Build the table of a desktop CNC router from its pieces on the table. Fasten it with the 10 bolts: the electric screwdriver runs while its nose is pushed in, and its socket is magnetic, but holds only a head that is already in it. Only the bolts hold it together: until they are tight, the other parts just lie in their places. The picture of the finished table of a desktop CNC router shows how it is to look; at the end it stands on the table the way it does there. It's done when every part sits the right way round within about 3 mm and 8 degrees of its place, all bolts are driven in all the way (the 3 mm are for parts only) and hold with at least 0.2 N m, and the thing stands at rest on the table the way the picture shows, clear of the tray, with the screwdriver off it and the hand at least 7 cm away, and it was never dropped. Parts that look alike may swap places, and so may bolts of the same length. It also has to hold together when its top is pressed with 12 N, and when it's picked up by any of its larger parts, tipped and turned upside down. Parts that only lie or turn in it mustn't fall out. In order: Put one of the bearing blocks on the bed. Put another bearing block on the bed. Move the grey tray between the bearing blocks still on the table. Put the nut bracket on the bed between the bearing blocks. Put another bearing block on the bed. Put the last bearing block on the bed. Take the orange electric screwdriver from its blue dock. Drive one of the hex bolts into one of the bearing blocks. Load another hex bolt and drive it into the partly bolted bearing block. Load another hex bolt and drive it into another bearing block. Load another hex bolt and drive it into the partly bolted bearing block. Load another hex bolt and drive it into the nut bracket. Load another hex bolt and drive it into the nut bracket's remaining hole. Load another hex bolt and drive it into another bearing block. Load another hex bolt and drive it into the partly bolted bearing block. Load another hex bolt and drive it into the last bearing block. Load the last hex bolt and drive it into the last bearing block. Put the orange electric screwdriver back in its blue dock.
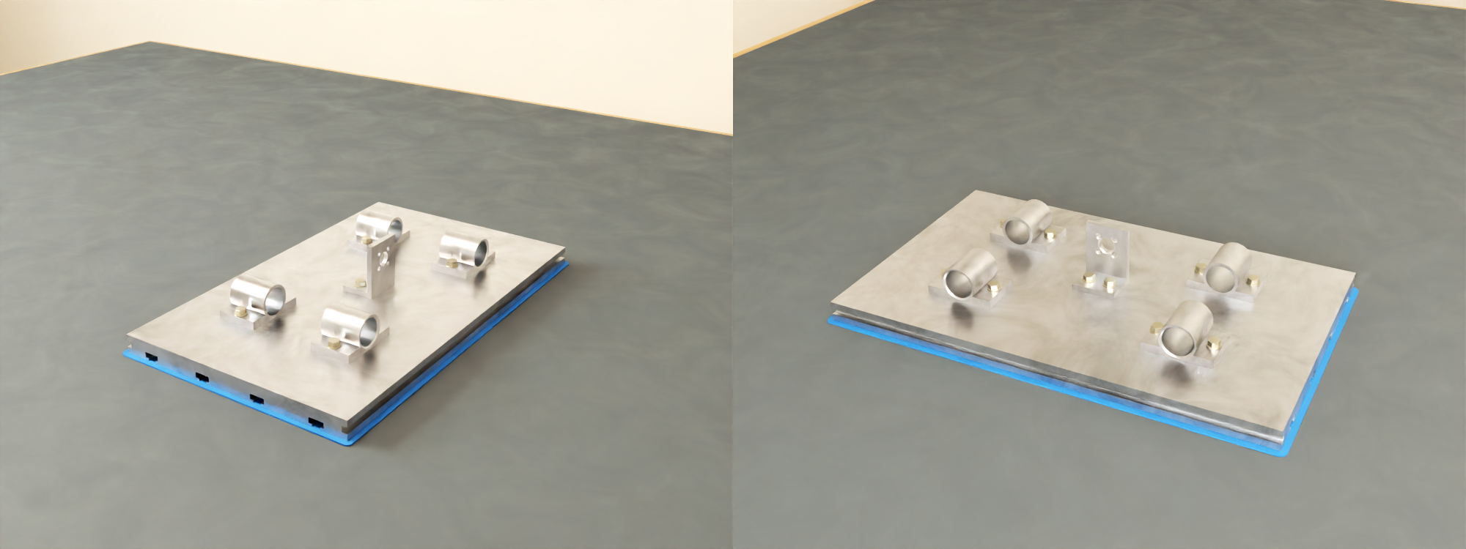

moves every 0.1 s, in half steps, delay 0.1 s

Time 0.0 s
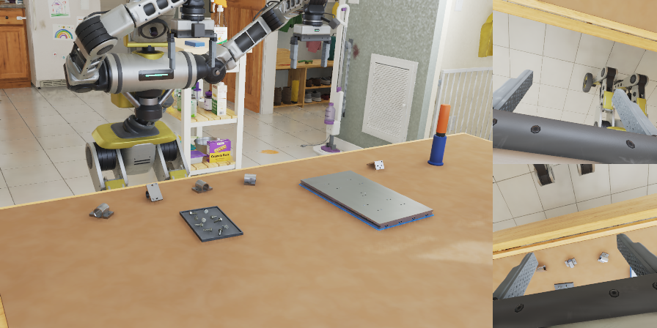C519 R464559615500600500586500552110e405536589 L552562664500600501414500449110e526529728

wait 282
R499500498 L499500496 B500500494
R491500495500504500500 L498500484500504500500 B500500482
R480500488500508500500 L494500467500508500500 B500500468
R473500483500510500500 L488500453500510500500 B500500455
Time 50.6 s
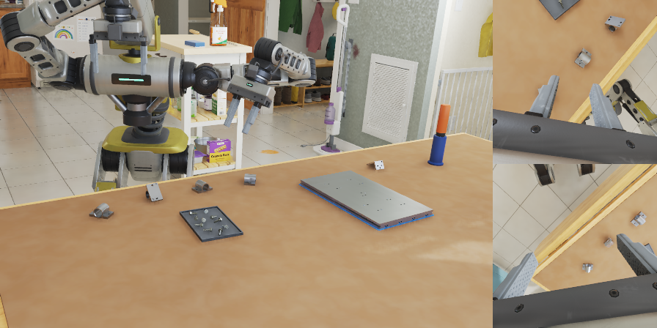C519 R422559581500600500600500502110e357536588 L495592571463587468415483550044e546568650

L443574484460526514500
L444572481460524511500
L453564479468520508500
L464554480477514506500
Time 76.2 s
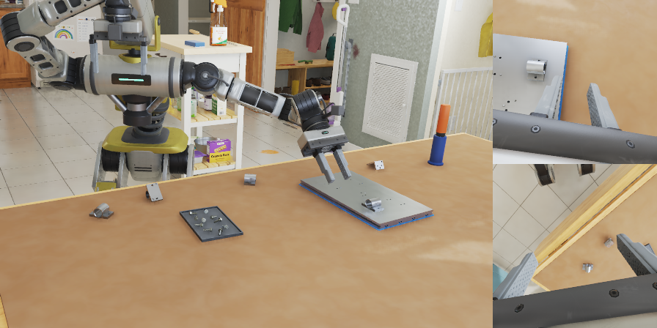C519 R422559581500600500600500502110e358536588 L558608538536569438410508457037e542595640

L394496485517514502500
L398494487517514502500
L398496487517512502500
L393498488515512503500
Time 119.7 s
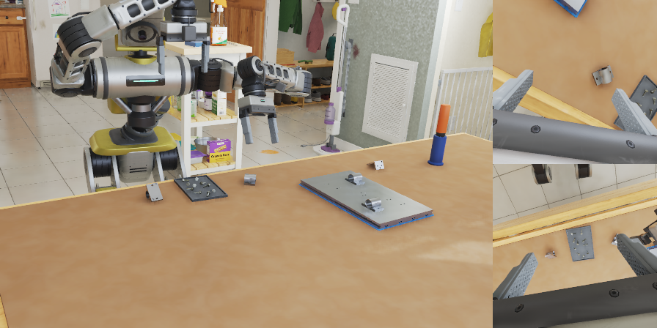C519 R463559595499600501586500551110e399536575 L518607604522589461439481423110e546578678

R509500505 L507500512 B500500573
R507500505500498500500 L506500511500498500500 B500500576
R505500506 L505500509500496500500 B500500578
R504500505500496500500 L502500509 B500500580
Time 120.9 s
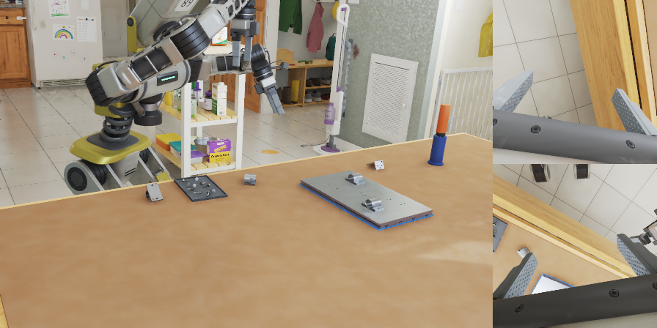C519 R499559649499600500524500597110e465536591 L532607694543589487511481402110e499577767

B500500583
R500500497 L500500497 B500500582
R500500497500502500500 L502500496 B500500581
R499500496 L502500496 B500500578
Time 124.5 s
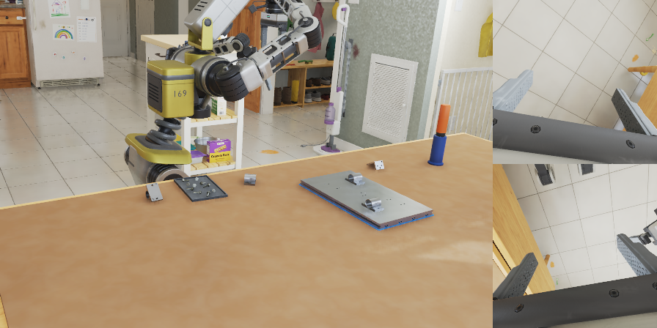C519 R526559734500600499451500587110e550536675 L518607789540590521575481437110e439579817

R516500472501510502500 L536500474500510500500 B500500454
R515500470501510502500 L534500473500510500500 B501500444
R512500473500510500500 L532500472500510500500 B501500436
R507500477500508500500e501496476 L524500476502508499500 B501500430
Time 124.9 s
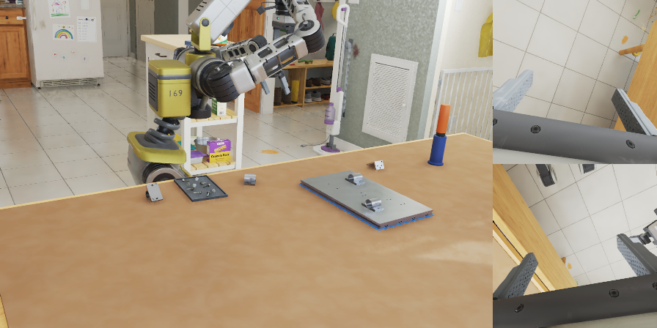C519 R535559716499600500471500596110e550537657 L539608772543590511560481422110e463580816

R505500481500506500500 L518500478502506499500 B500500427
R504500486500504500500 L513500484500504500500 B500500426
B500500428
B500500433
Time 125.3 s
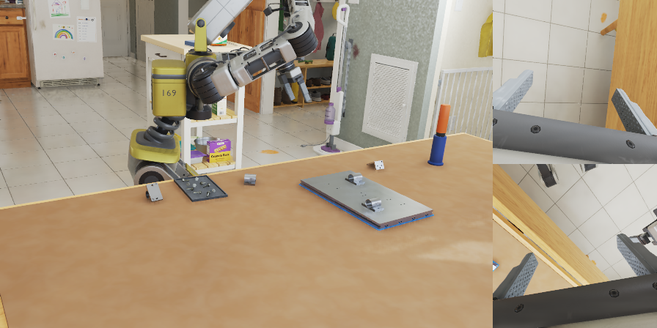C519 R539559694500600500497500600110e540537632 L559608747544590500537482409110e497581808

R498500507 L493500508 B500500440
R498500514500496500500 L491500517499496498500 B500500448
R501500520500492500500 L490500526500494500500 B500500459
R503500526500492500500 L488500533500492500500 B500500472
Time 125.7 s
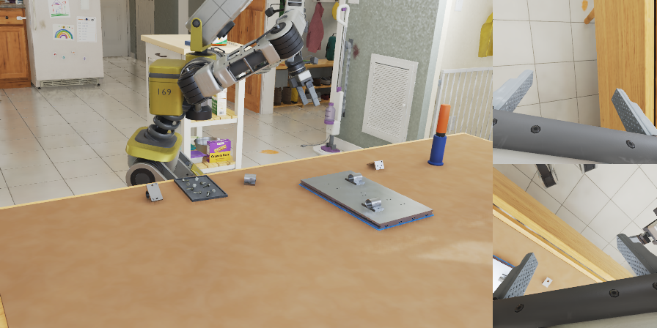C519 R539559681500600501513500599110e528537618 L566608730544589493522481404110e517581799

R504500530499490498500 L484500541500490500500 B500500485
R502500534499488498500 L484500544500488500500
R501500530500490500500 L484500538500490500500
R501500520500494500500 L488500527500494500500
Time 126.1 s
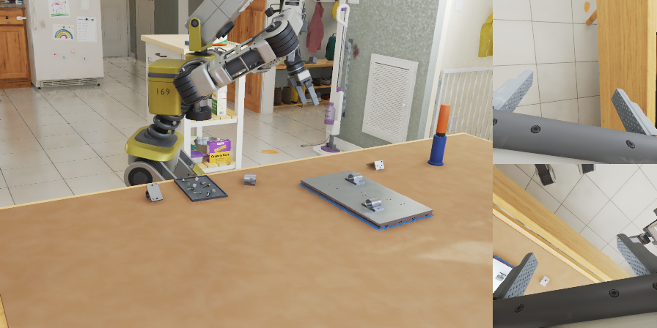C519 R539559684500600500509500600110e525536620 L565608734545589495526481405110e517581801

R500500510500496500500 L493500513500496500500
L498500504
hold
R500500500
hold
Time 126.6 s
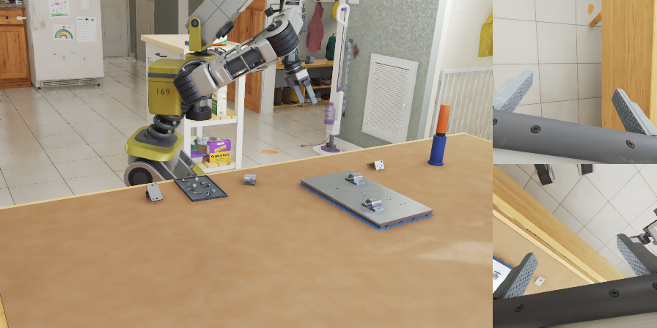C519 R539559686500600500507500600110e526536623 L563608737545589496528481406110e513580803

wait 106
R503502498499502498500
R513504490496506498500e492488493
R528510478492510496460e484478487
R544522462487518493460e479474483
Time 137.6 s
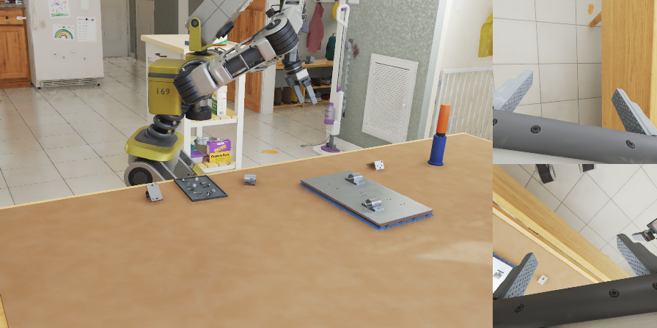C519 R541559685501600498510502599109e525535623 L563608737545589496528481406110e513580803

R557536449483524488460e477474480
R564548439479528483474e475472482
R567556436478530482500e476472489
R569558439478530482500e489486499
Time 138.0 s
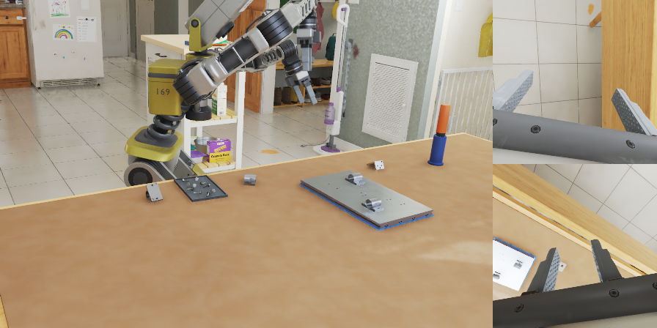C519 R554569673509598483529514595044e520530619 L563608737545589496528481406110e513580803

R571558441478530479500
R568558441480530478500
R565560440480530475500
R567562439480528475500
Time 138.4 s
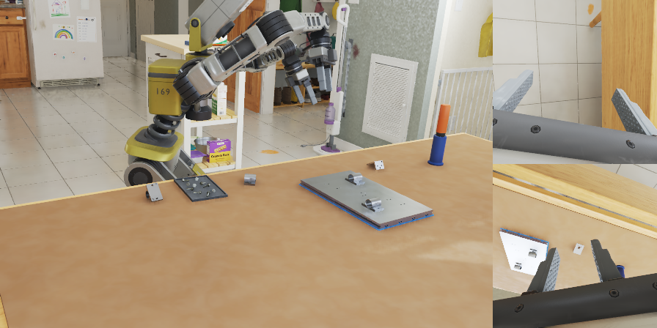C519 R569581660517592465553522582044e521530618 L563608737545589496528481406110e514580803

R567566439482526474500
R564566439482526471500
R560566437482526471500
R558564435483524470500
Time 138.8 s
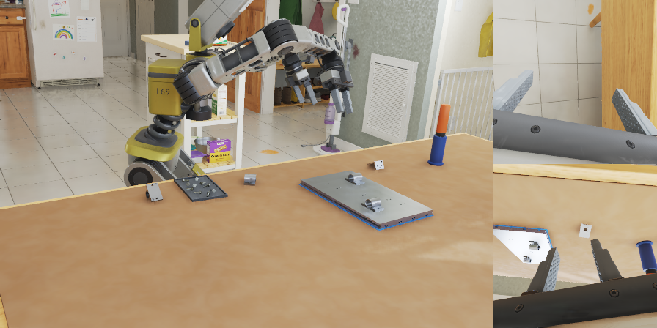C519 R583596646526581447573520566044e525536619 L563608737545589496528481406110e514580803

R561562436484522467500
R560562437484522467500
R553560442486520470500e526562500
R544554452490514475500
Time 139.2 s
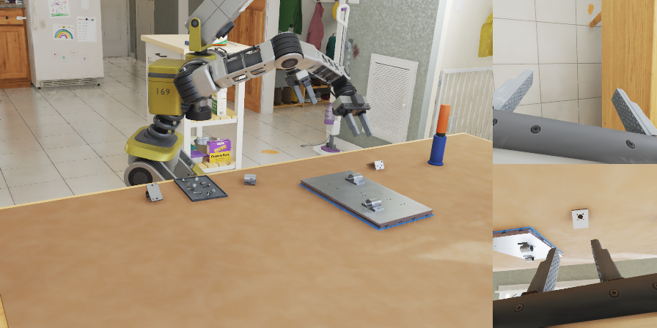C519 R597609632532567433586508550044e530545621 L563608737545589496528481406110e514580803

R531544465493510482500e517554492
R518530481497504490500
R508520491499502496500e505526491
R503508498
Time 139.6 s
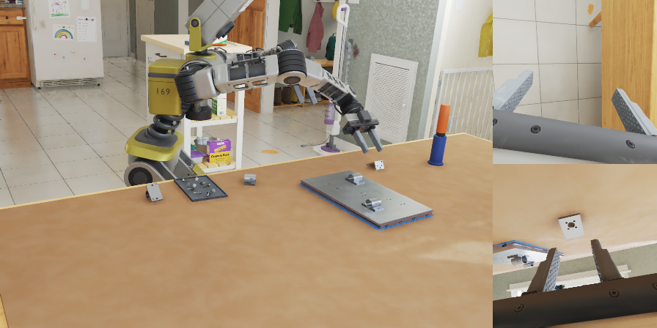C519 R602618625535560428590500544044e534556620 L564608737545589496528481406110e514580803

hold
hold
R500500500
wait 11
R500504500
R500510497
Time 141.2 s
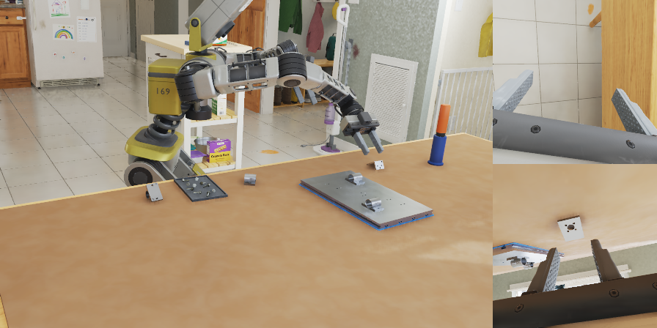C519 R603618625535560428590500544044e534558619 L563608737545589496528481406110e513580803

R502518493
R506526488
R507528487
R507524487
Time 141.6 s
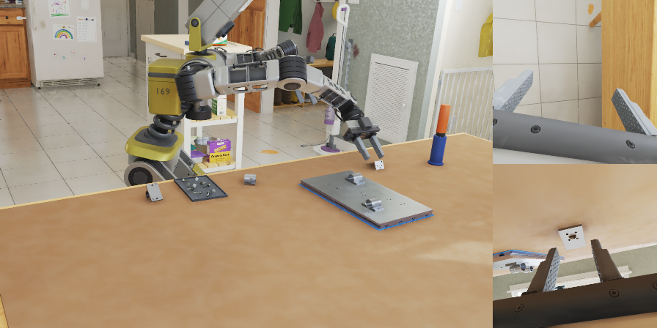C519 R604623623535560428590500544044e535560619 L563608737545589496528481406110e513580803

R505518491e501522492
R503510495
R500504497
hold
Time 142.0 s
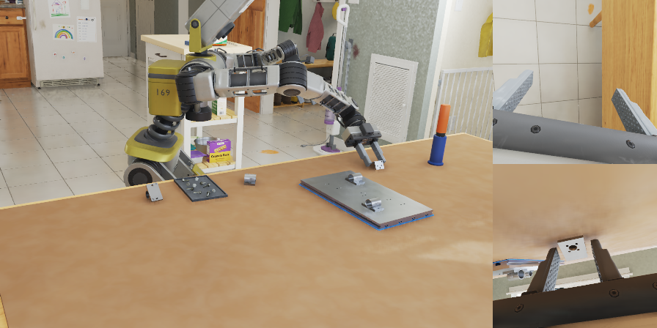C519 R605626621535560428590500544044e535564618 L563608737545589496528481406110e514581803

hold
R500502500500500500460
R500500500500500500460
R500500500500500500462
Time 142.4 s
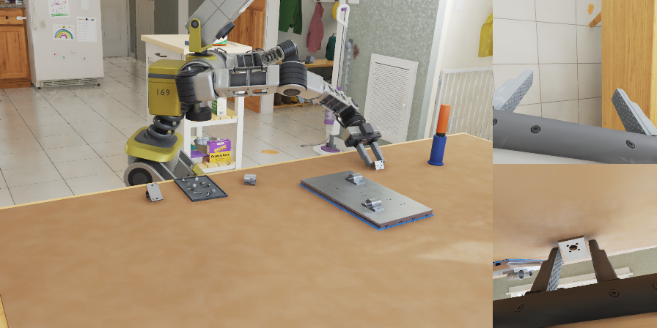C519 R604626621535560428590500544029e535564618 L563608737545589496528481406110e514581803

hold
R500498500
R500492500
R500484503
R501472504
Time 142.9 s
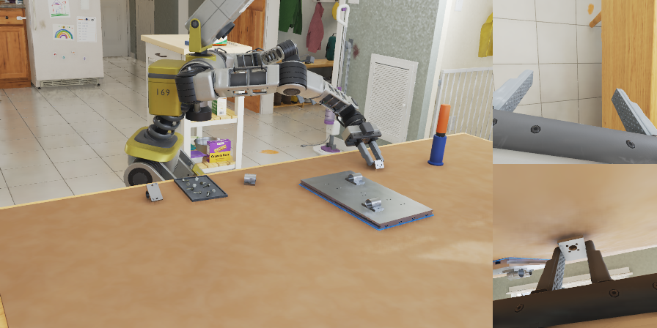C519 R604625621535560428590500544029e535563618 L563608737545589496528481406110e514581803

R501462504
R501468502
R500480500
hold
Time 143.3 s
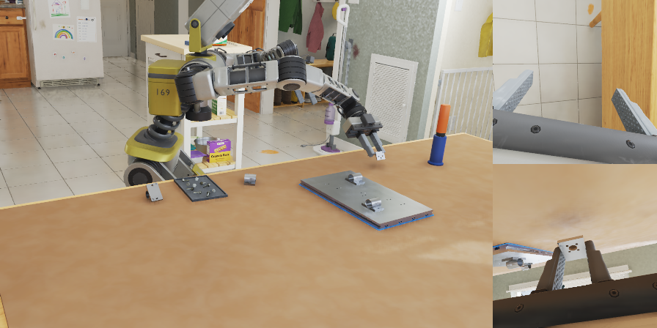C519 R605619622535560428590500544029e534560617 L563608737545589496528481406110e514581803

R500498500
hold
hold
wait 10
R499494496502500496500
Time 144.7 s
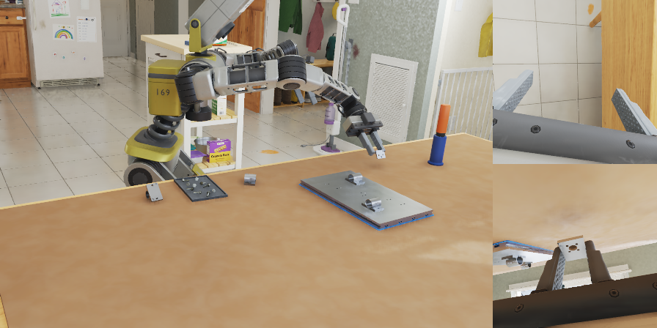C519 R605618622535560428590500544029e534559617 L563608737545589496528481406110e514581803

R498486488507502489500
R495476481518504481500e483482447
R489466473526504472500
R486464463535506464500
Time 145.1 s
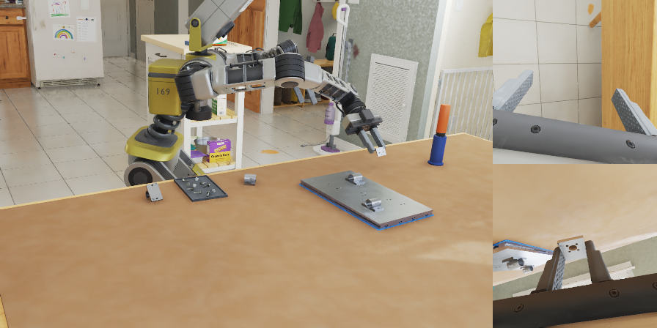C519 R604614619541562433590486542029e532557611 L564607737545589496528481406110e514580803

R482466455540508460500
R482468448544508462500
R479472445545508464500
R479478442547510465500
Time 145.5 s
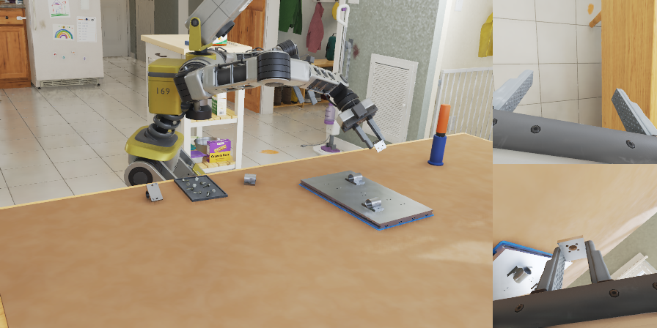C519 R600607609556567451582450527029e520553590 L563608737545589496528481406110e513580803

R478484443549510469500
R478488443552508472500
R478490443553508473500
R478494443554510478500
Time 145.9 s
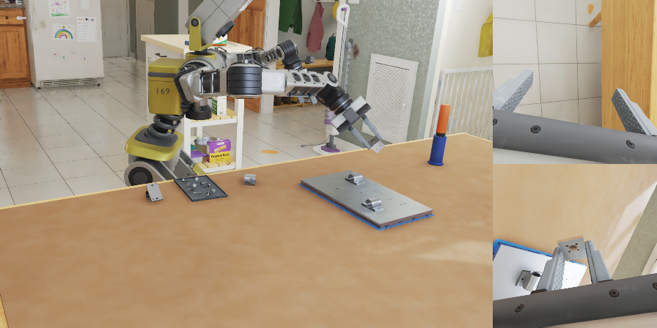C519 R595603596569567472569427497029e502558570 L563608737545589496528481406110e513580803

R475496443553508480500
R474502442555508482500
R474506442557508485500
R477510442558506489500
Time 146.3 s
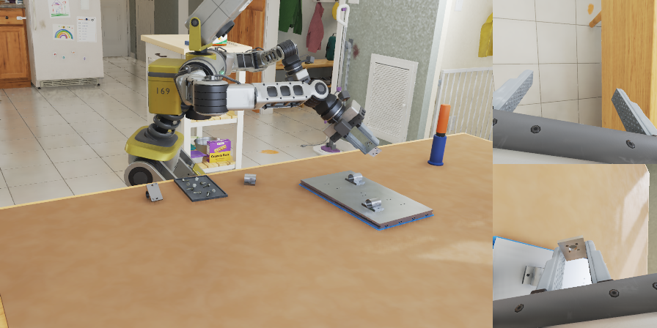C519 R590603583578563495556427461029e482567560 L563608737545589496528481406110e513580803

R477510442559504491500
R478512443557504495500
R479516448554504498500
R479524455553502499500
